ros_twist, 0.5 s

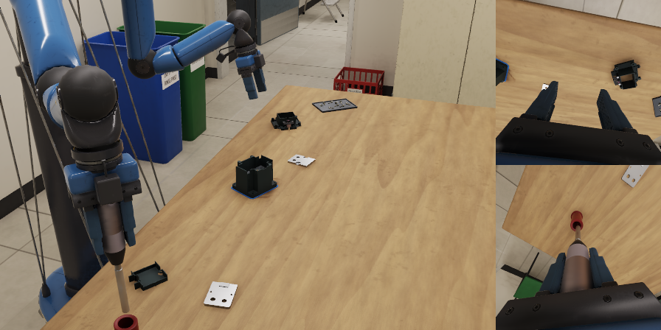R 543 -619 282, 8 -8 -99, 65 76 0, 37. L 385 353 174, 27 0 -96, 1 100 0, 66. Base. Camera 982 -1131 737, -35 82 -46, 92 39 -2

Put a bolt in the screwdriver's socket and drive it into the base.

right_twist: {linear: {x: -0.035, y: 0.111, z: 0.011}, angular: {x: -0.02, y: -0.25, z: 0.22}}
right_gripper: {position: 0.027}
left_twist: {linear: {x: -0.007, y: 0.102, z: -0.014}, angular: {x: -0.06, y: 0.14, z: 0.47}}
left_gripper: {position: 0.026}
cmd_vel: {linear: {x: 0.000, y: 0.000}, angular: {z: 0.000}}
